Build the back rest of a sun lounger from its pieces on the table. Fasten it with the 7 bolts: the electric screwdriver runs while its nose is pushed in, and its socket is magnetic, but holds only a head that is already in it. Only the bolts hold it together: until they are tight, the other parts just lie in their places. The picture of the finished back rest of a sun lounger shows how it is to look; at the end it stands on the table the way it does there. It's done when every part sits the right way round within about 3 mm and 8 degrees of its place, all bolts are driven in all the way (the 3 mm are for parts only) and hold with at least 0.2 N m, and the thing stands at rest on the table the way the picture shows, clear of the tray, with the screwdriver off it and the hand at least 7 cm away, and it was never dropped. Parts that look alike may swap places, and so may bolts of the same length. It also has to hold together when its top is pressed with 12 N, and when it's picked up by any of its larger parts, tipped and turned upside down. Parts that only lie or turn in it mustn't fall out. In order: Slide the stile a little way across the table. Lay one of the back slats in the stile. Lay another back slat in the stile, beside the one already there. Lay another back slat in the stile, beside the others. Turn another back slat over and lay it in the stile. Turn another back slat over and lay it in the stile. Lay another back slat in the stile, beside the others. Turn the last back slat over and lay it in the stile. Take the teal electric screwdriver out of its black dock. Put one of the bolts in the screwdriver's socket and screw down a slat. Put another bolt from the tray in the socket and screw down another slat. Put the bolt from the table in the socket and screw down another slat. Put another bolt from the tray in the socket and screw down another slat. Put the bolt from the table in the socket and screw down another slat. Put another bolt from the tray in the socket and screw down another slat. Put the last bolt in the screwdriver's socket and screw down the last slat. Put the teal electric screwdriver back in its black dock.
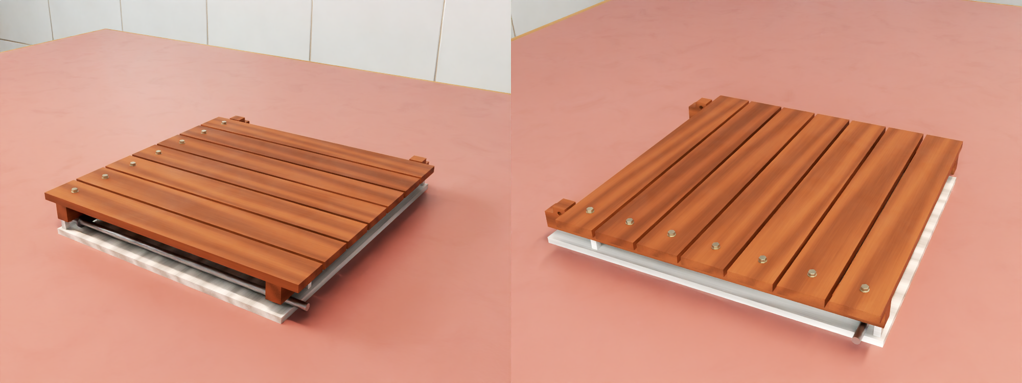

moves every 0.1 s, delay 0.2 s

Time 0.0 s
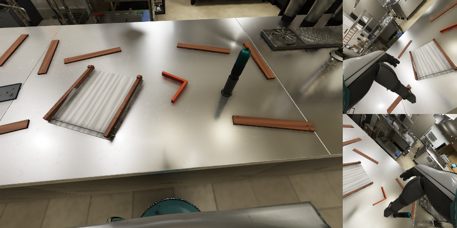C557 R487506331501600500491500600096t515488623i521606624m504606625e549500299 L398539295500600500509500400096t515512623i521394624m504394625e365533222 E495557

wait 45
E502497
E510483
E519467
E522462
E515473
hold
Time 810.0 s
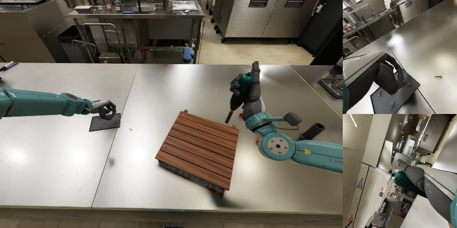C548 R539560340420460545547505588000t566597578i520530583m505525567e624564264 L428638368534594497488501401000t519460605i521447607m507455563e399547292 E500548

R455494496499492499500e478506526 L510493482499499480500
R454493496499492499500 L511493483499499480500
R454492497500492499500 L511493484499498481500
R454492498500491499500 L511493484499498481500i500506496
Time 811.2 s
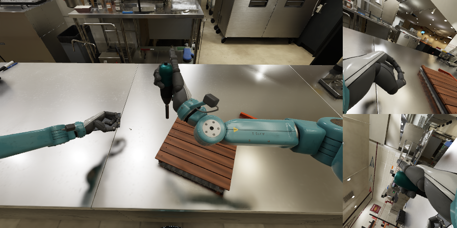C548 R482552334410460515514505599000t566597578i520530583m505525567e591570292 L446626346593537497496503400000t518460605i520447607m507455563e383566270 E500548

R457492497500492499500 L514494482499499481500
R457493496500492499500 L514494481499498481500
R459493497500493499500 L514495482499498481500
R462494497500493499500 L512495484499499483500
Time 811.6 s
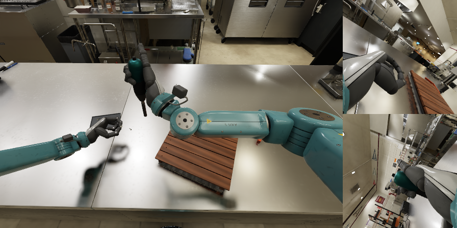C548 R464549332408460504502505600000t566597578i520530583m505525567e576569297 L451623339599511498498502400000t519460605i520447607m507455563e384573266 E500548

R467495498499494499500 L510496488499500487500
R476496499499496499500 L507497491499500491500
R485497500 L505498495499500494500
R493499500500499499500 L502500497500500497500
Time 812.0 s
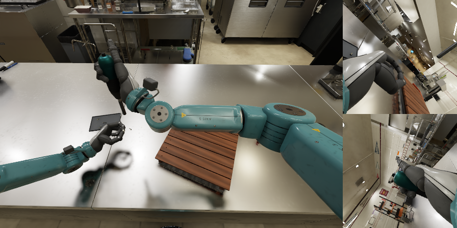C548 R447546330408460494491505600000t566597578i520530583m505525567e562567300 L456620332599487500500500400000t519460605i520448607m507455563e386579263 E500548

L501500499
hold
hold
hold
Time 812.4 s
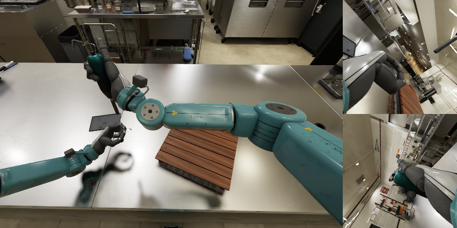C548 R443546330408461492489505599000t566597578i520530583m505525567e558567300 L457619331598482500500500400000t519460605i520447607m507455563e387581262 E500548

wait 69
Lt502493497
hold
hold
R500501500 L500500500500499500500
R499504500501501500500 L500500500500498500500
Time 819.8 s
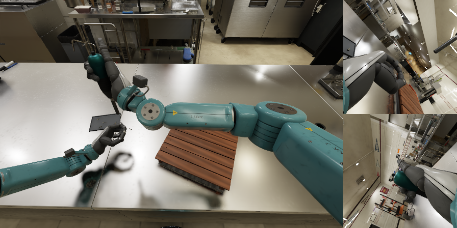C548 R443546330408461492489505599000t566597578i520530583m505525567e559567300 L457619331598482500500500400000t519460606i520447607m507455563e387581263 E500548

R499510500 L500500500500497500500
R498517500500502499500e496508496 L499500500500495500500
R498523500500504499500 L499500499500493500500
R497527500500505500500 L500500499500494500500
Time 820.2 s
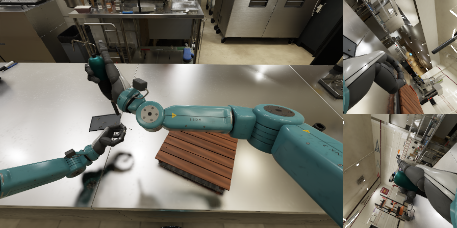C548 R443547330409460493490504599000t566597578i520530583m505525567e558569299 L457619331598482502502500400000t519460606i520447607m507455563e386581262 E500548

R497530501500504500500
R498528501500504499500 L500501500500499500500
R499523501
R500517500500502499500
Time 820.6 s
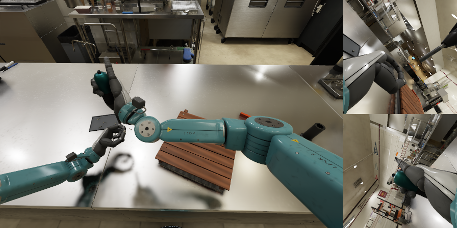C548 R442559331408460498496505600000t566597578i520530583m505525567e555576296 L457619331598482510510500401000t519460606i520447607m507455563e386582259 E500548

R500512501
R500507500 Lt501494497
R500503500
hold
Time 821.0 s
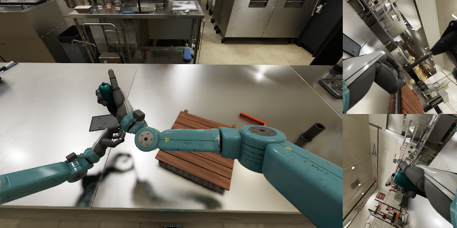C548 R442567331408460501499504600000t566597578i520530583m505525567e554580293 L457620331598482511511500401000t519460606i520447607m507455563e386582259 E500548

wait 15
Lt500494497
hold
hold
hold
hold
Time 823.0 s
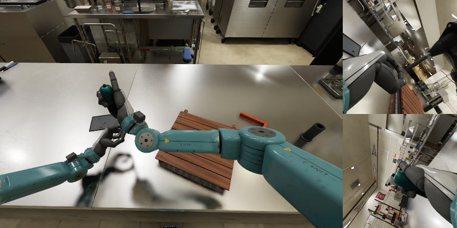C548 R442568331408461501499504600000t566597578i520530583m505525567e554580293 L457620331598482511511500401000t519460606i520447607m507455563e386582259 E500548

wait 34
R500500500
hold
R500501500
R500501500
R500501500
R500501500 L500499500
hold
R500501499
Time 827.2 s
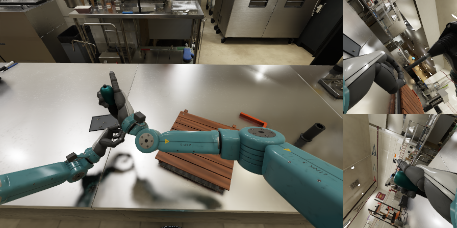C548 R442569331408461501499504600000t566597578i520530583m505525567e554581293 L457620331598482511511500401000t519460606i520447607m507455563e386582259 E500548

hold
R501501500
hold
hold
